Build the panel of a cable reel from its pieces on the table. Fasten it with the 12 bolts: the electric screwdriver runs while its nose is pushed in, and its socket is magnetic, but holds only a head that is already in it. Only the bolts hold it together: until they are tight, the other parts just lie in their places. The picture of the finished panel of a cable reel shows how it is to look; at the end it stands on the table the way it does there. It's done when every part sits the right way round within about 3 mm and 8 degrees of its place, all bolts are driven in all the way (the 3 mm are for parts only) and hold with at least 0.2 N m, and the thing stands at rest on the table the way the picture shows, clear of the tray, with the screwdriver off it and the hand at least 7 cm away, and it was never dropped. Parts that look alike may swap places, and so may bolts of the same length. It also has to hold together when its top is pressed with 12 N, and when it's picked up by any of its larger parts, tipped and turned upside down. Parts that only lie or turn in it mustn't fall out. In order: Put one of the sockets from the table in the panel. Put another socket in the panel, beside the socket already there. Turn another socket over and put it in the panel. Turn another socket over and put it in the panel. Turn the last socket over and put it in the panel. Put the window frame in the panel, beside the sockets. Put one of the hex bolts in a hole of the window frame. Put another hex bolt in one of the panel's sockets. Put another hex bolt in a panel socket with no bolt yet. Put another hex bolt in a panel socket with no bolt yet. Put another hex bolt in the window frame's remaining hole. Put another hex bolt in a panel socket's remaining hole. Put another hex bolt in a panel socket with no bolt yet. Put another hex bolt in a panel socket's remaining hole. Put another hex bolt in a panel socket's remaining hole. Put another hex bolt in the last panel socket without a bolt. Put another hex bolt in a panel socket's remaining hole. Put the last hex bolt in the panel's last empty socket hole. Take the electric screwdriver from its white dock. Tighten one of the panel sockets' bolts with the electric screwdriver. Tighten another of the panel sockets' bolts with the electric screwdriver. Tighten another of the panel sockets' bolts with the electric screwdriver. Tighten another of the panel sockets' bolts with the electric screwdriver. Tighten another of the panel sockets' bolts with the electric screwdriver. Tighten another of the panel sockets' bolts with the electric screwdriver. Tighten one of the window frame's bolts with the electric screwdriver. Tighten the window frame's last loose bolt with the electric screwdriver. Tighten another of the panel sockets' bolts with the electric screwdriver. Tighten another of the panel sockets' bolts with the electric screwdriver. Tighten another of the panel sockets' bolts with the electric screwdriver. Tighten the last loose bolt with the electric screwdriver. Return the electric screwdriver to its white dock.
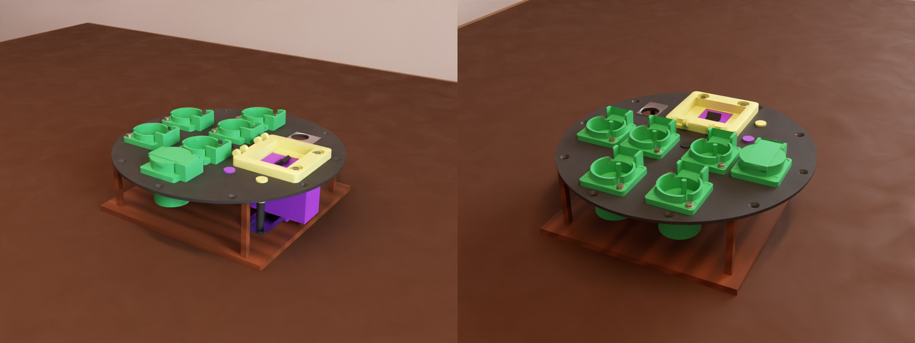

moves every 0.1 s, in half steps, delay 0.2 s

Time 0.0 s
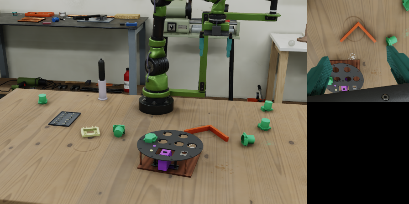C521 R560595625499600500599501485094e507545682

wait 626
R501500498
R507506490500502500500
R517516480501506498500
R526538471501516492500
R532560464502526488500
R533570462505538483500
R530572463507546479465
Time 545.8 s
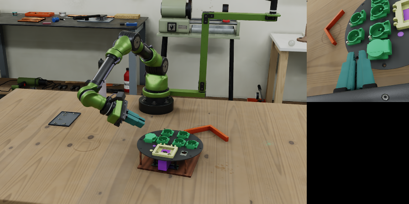C521 R491647576584551517498535406006e475581627

R568498457465480478500
R568506457474486483500
R558514462483492488500
R542522473489498494500
R521526486496500499500
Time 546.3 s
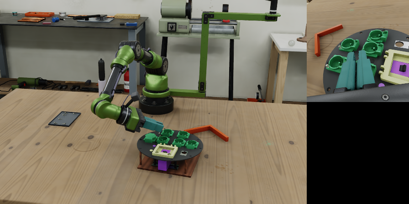C521 R508646565590539519519503402006e476589622

R508524496
R503518499
R500510500
hold
hold
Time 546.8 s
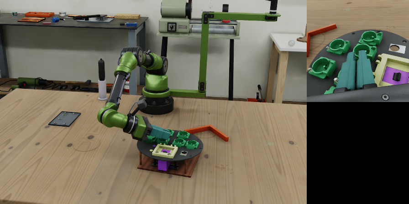C521 R513652562590539518520500402006e478594619

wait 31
R500502500
hold
R500504500
hold
R498502499
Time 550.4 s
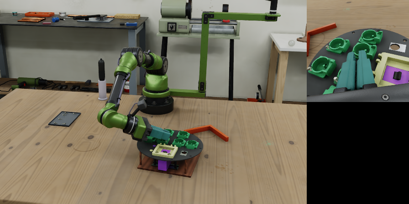C521 R513652562590539518520500402006e478594618

R500502500
hold
R500500500
R498500499
R500500500
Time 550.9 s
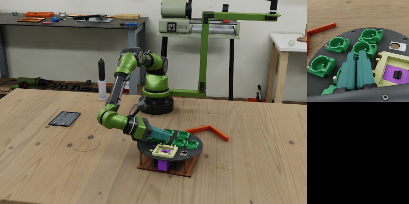C521 R513653562590539518520500402006e478595618

hold
R502500501
hold
hold
R498500499
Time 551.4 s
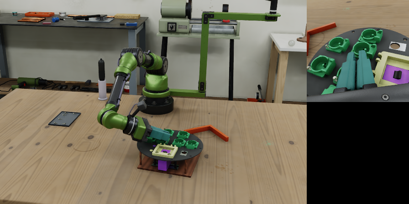C521 R513653562590539518520500402006e478595618

hold
R500502500
hold
hold
hold
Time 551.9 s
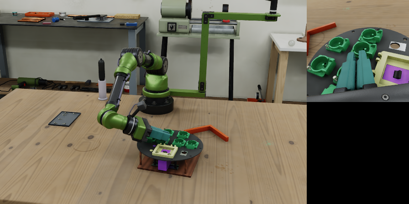C521 R513653562590539518520500402006e478595618

hold
hold
hold
hold
hold
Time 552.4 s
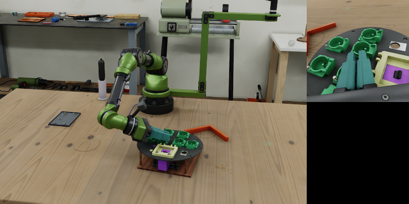C521 R513653562590539518520500402006e478595618

hold
hold
hold
hold
hold
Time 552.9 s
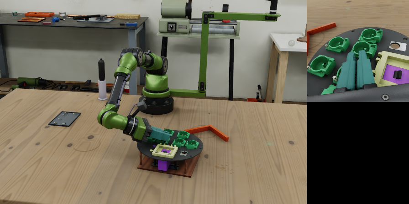C521 R513653562590539518520500402006e478595618

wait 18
R500500500498500499500
hold
hold
hold
R500502500500500500514
R500502500500500500504
hold
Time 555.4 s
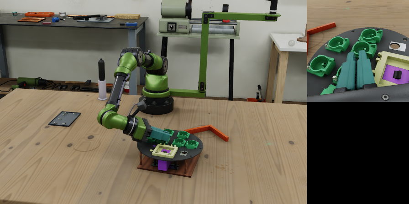C521 R513653562591539518520499402006e478595618

hold
hold
hold
hold
hold
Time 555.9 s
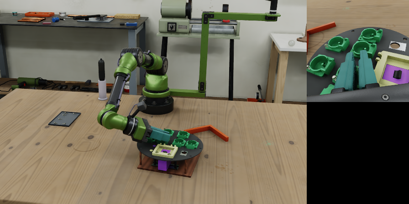C521 R513654562591539518520499402010e478595618

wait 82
R495488503
R490472505499500502500
R474468517494500506500
R452478533484500512500
R441490542472496516500
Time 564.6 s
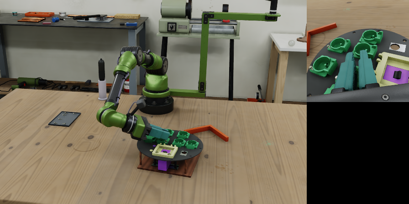C521 R512651563590539518520499402010e478593619

R447498542460490519500
R461504536455486522500
R471506531454484521500
R476506528454480521500
R476506528455480523500
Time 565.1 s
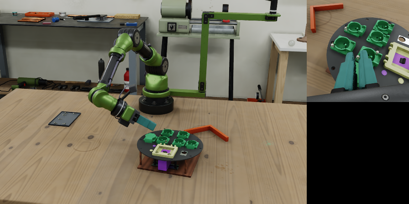C521 R499648572582556509527475407010e475576630

R476506528457480524500
R473506531458478527500
R470506535459478529500
R463506537461478530500
R459506537463478532500
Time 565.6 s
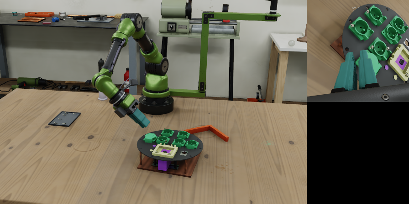C521 R492650580568573495551448432010e477564643

R454506538464478535500
R452506539467478538500
R447506540471480539500
R443506541473480540500
R441506540476480543500
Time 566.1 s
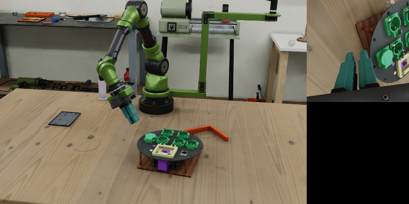C521 R481652591545586479579450465010e482553657

R441506540479480546500
R439506541481480546500
R436506543486480546500
R436508543489480547500
R434508542495482549500
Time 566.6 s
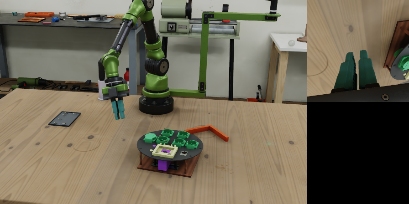C521 R465653602515592464598481491010e489548670

R432508542499482550500
R431510539501480549500
R432508537505480550500
R434508538512480550500
R436508536514480548500
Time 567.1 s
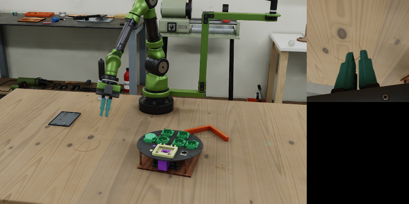C521 R447655613481589458596525510010e491546676

R439510535517480547500
R442508532522480545500e480506483
R449506528526480544500
R454508525529482541500
R461508517532480539500
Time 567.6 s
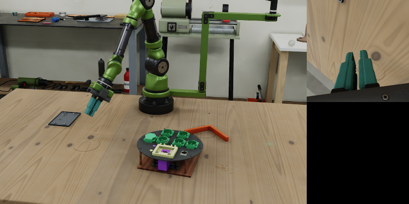C521 R430657622451579463572561533010e488547674

R466506514534480538500
R473506512537480535500
R479506508538480531500
R481506507540480532500
R484506510541480530500
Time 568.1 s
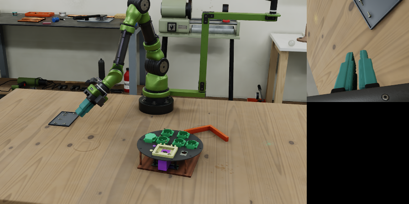C521 R420659626430567473539566564010e483550664

R484506512544482527500e487520460
R479508512546486527500
R471510518545492525500
R463512524546496521500
R457518528539502515500
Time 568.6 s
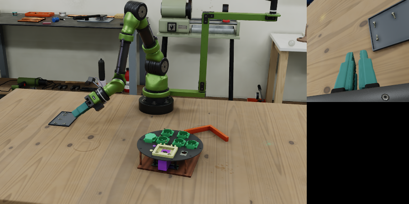C521 R415661629418554485510541590010e480556653

R454522532531506510500
R462524526518508504500
R478526516508506501500
R489520509503504499500
hold
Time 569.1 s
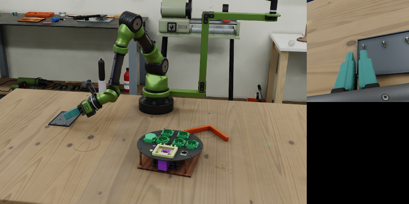C521 R404666636411546502509512599010e476565642

hold
hold
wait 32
R498502499
R495506496
R493508496500498500500e487506500
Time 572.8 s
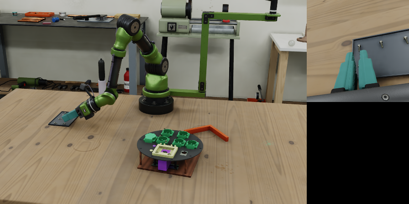C521 R402669637412547504510511599010e474567640

R495510496
R498508499
R500506500
R500504500
R500502500
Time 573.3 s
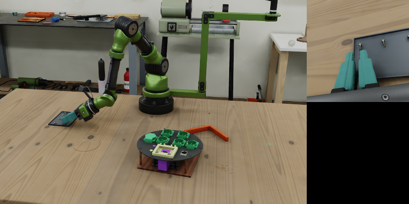C521 R401671637412547503509511599010e472569639

R501502503
R502500507
R501500509
R500500506
R500498506
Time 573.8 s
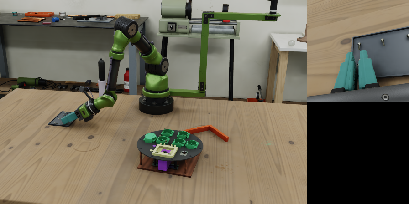C521 R401671637412547503509511599010e472569639

R501494504
R502492501
R507492498504500499500
R513494498506500500500
R517496499509500499500
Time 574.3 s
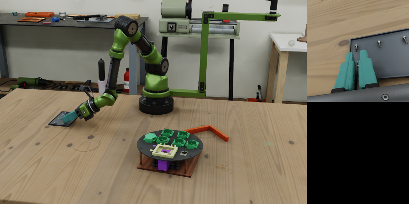C521 R402670639412547503509511599010e472568640

R520498498511500499500
R521498498511500499500
R519498500509500499500
R511498499
hold
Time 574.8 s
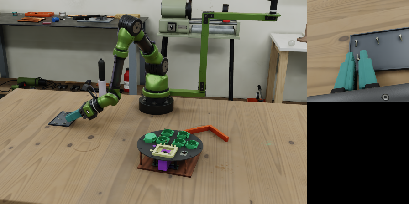C521 R406669638412547507509502600010e476567639

hold
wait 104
R492500499
R482500498502498501500
R477502499502496501500
R477504499500496500500
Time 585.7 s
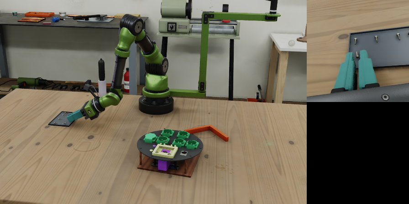C521 R407669638412547508509500600010e477567639

R482506498500496500500
R486508498500496500500
R492508499
R496508501
R499508502
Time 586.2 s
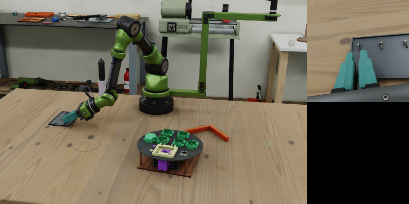C521 R402670637412547505506500600010e474569638

R502506501
hold
hold
R500500500500500500497
R500500500500500500504
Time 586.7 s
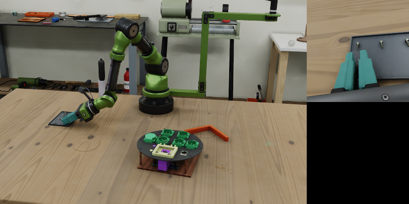C521 R402672638412547505506500600010e473570638

hold
hold
R500500500500500500507
Re492500506
hold
hold
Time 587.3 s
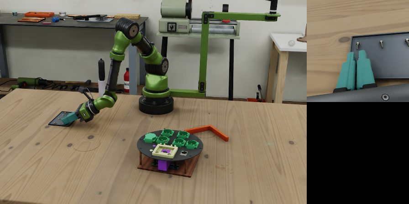C521 R402672638412547505506500600006e473570637

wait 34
R500494500
R502478501497500501500
R514462494492500499500
R534454479482498496500
R548456463471498491500
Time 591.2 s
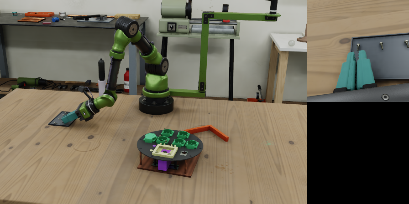C521 R402670638412547505506501600006e473568639

R550468447462500486500
R546478435458500480500
R537486428457500476500
R530490424456500473500
R527494416458500472500
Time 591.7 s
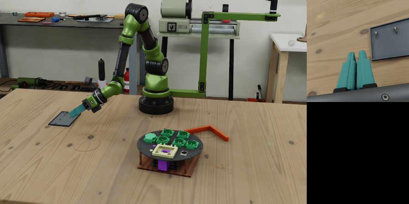C521 R413660626417555490507528596006e482556651

R528494412463500471500
R536494413463498470500
R547494418466498468500
R553494426469498465500e493494517
R558494430472498462500
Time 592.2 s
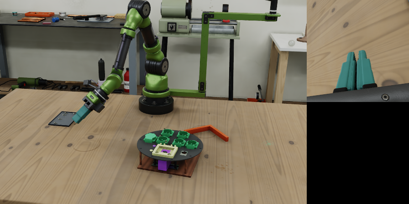C521 R422658604433567467519557580006e484553656

R565494433477496461500
R573494435481494460500
R579492441484494459500
R582490446486496458500
R587488450490494459500
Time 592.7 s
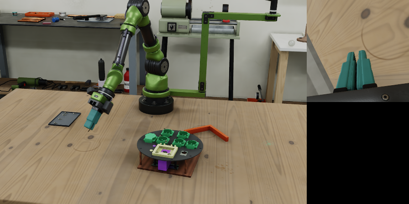C521 R439657585460576449539565566006e483552658

R594486454494492460500
R597488464499492462500
R597490472505492464500
R599488479511492466500
R602488490518494470500
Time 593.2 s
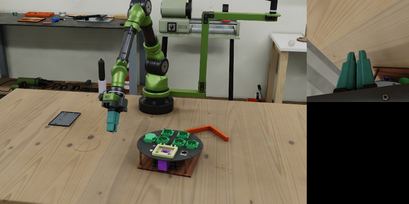C521 R463654573493581442558550564006e487552657

R603488507525496474500
R603488520529496480500e547496498
R600488528534498486500
R596490520534500492500
R592496500528500496500
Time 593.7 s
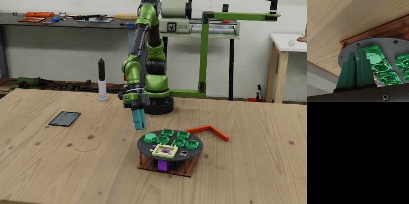C521 R491651572517589459564521573006e497551655

R586504481521498500500
R570510472512496502500
R548518473506496500500
R527524481504496499500
R514524490
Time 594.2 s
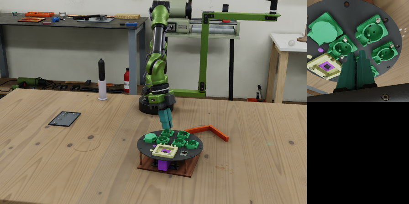C521 R514650571520596481564502577006e507554649

R506520495
R500514500
hold
hold
hold
